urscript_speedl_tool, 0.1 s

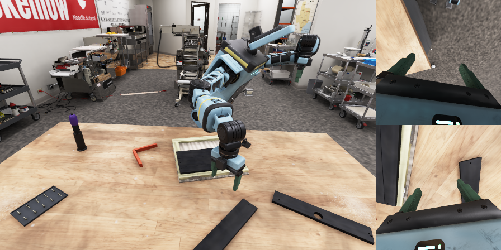R 142 517 536, 0 100 0, 69 0 -72, 88. L 676 289 1166, 0 100 0, 56 0 83, 110. Base. Camera 594, 0 47 88, 100 -1 0

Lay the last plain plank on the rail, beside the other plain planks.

speedl(in_tool([0.000, 0.000, 0.000, 0.00, 0.00, 0.00]), a=5) # right
rq_move(51) # right
speedl(in_tool([0.000, 0.000, 0.000, 0.00, 0.00, 0.00]), a=5) # left
rq_move(0) # left
set_base([0.014, -0.023, 0.00])
